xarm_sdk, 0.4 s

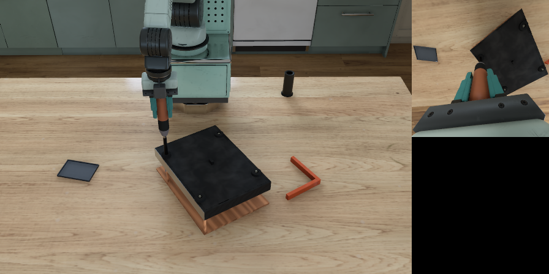R 428 -80 262, 0 0 -100, -8 100 0, 32. Camera 1460 63 1033, -77 -1 -64, -1 100 -1
arm.set_servo_cartesian([428.2, -80.1, 262.1, -180.0, 0.0, -175.5])
arm.set_gripper_position(286)

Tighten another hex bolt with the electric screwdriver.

arm.set_servo_cartesian([428.3, -80.0, 262.1, -180.0, -0.1, -175.5])
arm.set_gripper_position(0)
